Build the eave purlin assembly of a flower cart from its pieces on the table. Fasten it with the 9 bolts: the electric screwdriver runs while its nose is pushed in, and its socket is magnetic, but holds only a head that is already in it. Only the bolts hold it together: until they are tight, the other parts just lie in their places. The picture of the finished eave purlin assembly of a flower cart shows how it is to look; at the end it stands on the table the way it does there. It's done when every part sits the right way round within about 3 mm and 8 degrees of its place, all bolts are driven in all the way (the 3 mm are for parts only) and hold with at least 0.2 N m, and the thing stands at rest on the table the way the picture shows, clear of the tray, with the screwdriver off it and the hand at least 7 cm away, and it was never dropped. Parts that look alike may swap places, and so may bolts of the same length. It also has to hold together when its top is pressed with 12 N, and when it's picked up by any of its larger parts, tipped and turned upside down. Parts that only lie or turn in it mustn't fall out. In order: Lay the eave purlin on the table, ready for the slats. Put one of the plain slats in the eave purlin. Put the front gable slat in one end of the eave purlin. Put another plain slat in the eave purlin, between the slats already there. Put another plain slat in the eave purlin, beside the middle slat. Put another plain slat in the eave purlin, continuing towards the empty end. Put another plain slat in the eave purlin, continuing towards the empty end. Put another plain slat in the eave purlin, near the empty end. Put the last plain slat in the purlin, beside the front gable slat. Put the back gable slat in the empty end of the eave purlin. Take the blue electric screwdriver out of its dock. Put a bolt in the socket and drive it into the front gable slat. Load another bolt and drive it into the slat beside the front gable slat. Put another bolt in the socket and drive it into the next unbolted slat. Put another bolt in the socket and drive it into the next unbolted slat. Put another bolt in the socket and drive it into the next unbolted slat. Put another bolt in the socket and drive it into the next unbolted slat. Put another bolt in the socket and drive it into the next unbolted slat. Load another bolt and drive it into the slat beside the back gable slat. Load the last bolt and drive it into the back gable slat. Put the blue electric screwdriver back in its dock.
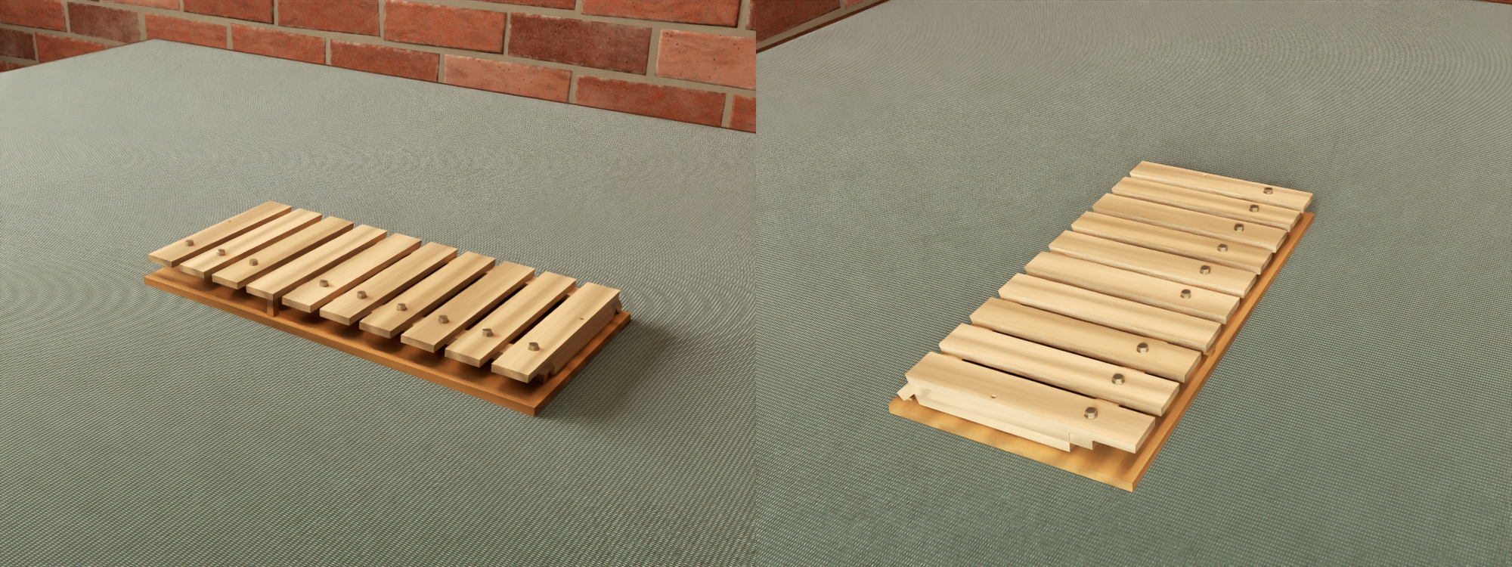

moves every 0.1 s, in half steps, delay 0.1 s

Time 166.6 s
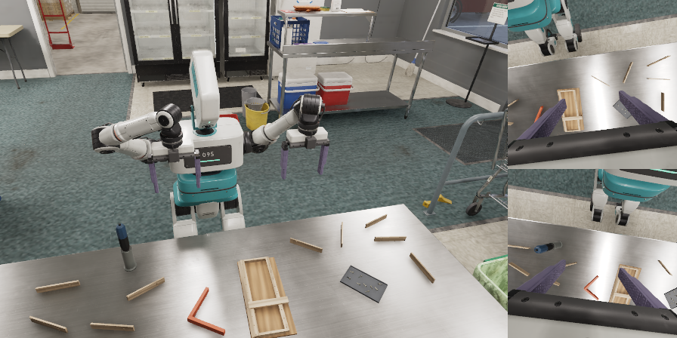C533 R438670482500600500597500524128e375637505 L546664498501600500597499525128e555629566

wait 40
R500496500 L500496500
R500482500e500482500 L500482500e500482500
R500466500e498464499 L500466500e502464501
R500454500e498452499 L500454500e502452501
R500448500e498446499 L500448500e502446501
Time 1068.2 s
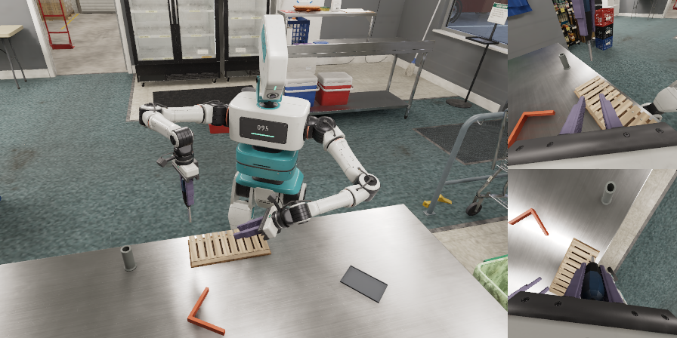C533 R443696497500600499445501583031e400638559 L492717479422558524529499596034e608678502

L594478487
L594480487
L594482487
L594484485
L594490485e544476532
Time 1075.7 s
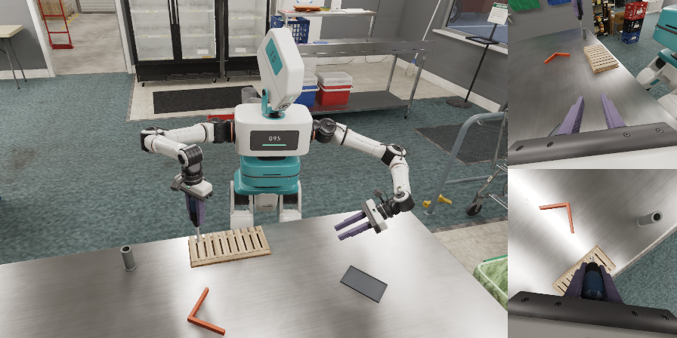C533 R451699473501600499419501559031e406650531 L586723486418557496494498600040e655680564

R396490492
R396490492e482498527
R397490490
R397490490
R397496490501500503500
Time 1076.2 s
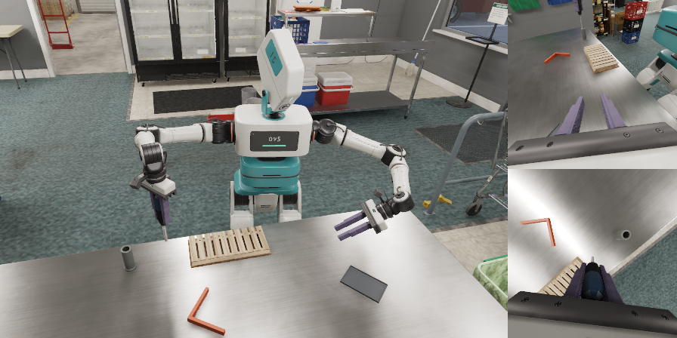C533 R422696471501600499419501559031e400651539 L586723486418557496494498600040e656681564

R398504493
R403514493
R411518493
R431520494
R454520494
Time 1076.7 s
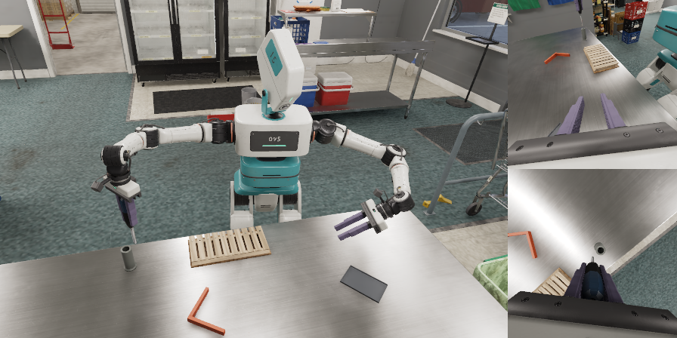C533 R395698469501600500419500559031e399653540 L586723486418557496494498600040e656681564

R475514496
R490508497
R498504499
R500500500
hold
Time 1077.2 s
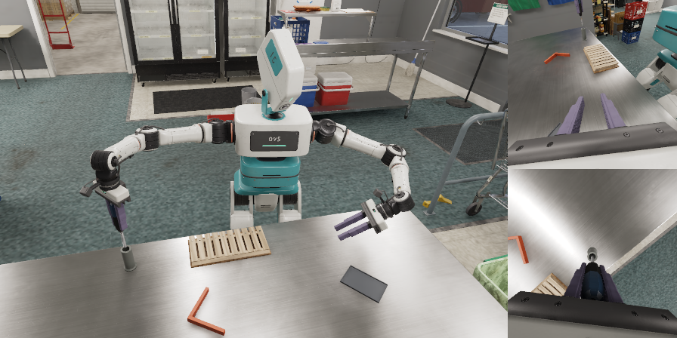C533 R388702468500600500419500559031e399654540 L586723486418557496494498600040e656681564

hold
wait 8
R502504501
R502510501
R502522501
R501532503
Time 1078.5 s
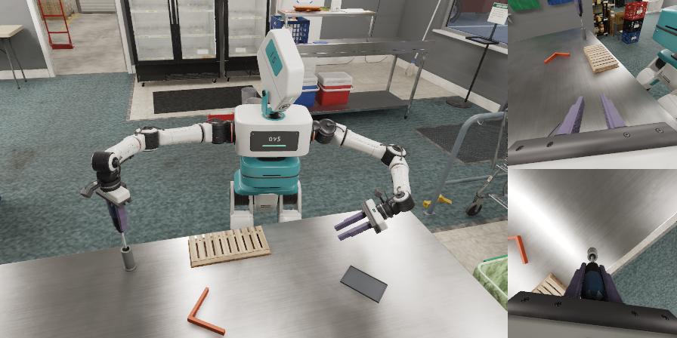C533 R388703468499600500419500559031e399654540 L586723486418557496494498600040e656681564

R501546503e490510511
R500554500
R500558500
R499556502
R500544500
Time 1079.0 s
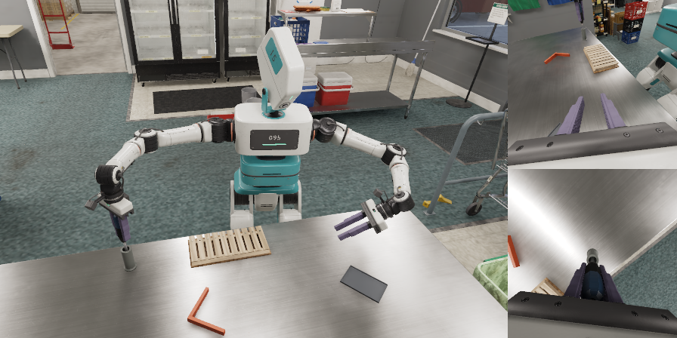C533 R388717468499600500419499559031e397658542 L586723486418557496494498600040e655680564

R500534500
R502524501
R502516501
R500510500
R500506500
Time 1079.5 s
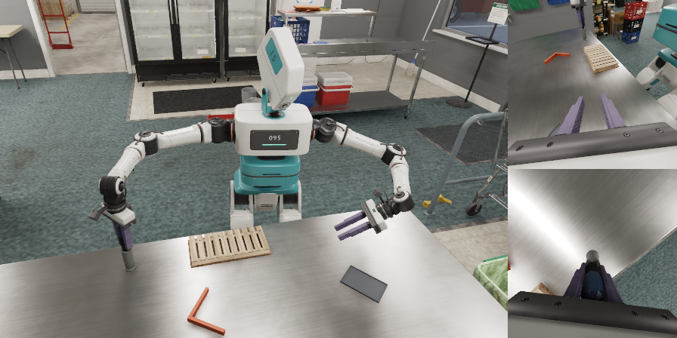C533 R388726468499600500419500559031e396661543 L586723486418557496494498600040e655680564

hold
R502500501
hold
hold
R502500501500500500522
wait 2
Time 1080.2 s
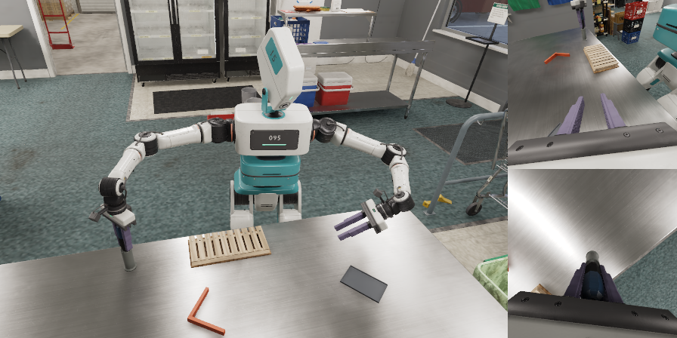C533 R388727468499600500419499559031e396662543 L586723486418557496494498600040e655680564

hold
hold
hold
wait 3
R500494500
R500484500
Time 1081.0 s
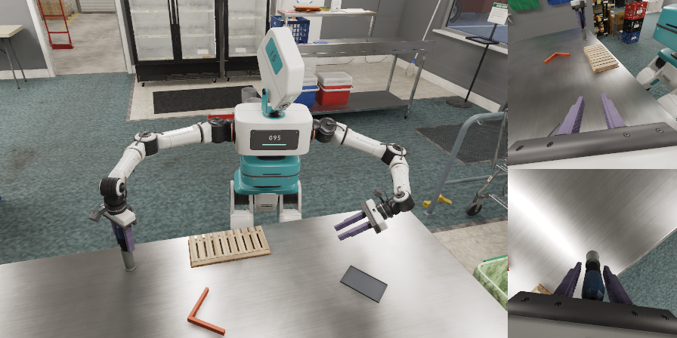C533 R388727469499600500419500559053e396662543 L586723486418557496494498600040e655680564

R500466500
R498450499
R500438500
R502434501
R500432500
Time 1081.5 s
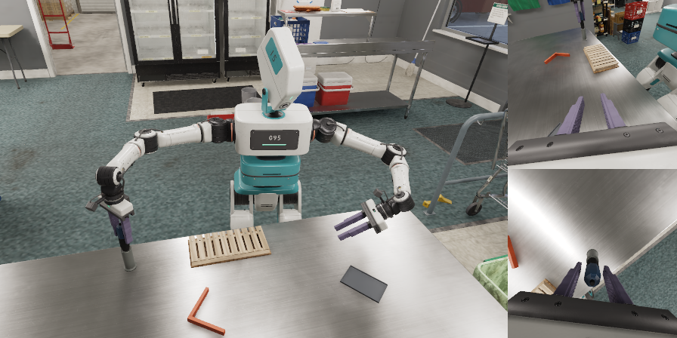C533 R388715469499600499419500559053e396659543 L586723486418557496494498600040e655680564

R500430500
R500434500
R500438500
R500452500
R500468500
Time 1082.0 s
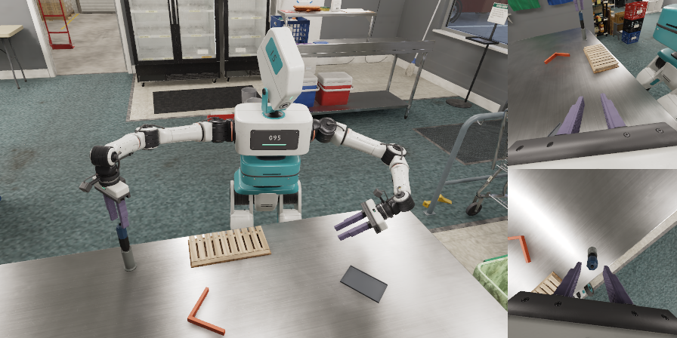C533 R388697468499600499419500559053e399652540 L586723486418557496494498600040e655680564

R500484500
R500494500
hold
hold
hold
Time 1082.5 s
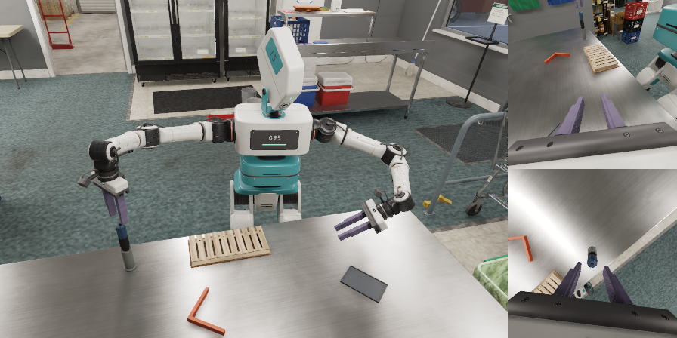C533 R388694469499600500419500559053e400651539 L586723486418557496494498600040e655680564

hold
hold
hold
hold
hold
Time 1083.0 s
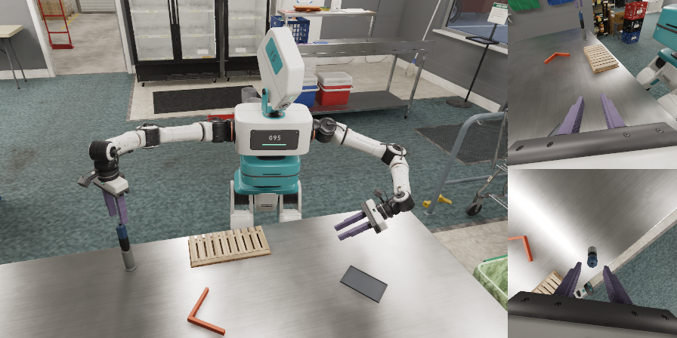C533 R388694469499600500419499559053e400651539 L586723486418557496494498600040e655680564

done
